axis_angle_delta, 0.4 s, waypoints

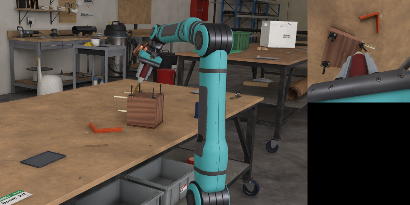R 594 -334 256, 35 14 -93, 58 75 33, 35. Base. Camera -501 1337 555, 51 -83 -21, -85 -53 3

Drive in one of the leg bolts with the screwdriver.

position: 0.4 0.1 -0.1; rotation: 0.29 0.24 -0.93 18.4; gripper: 0.0
base: 0.0 0.0 0.0
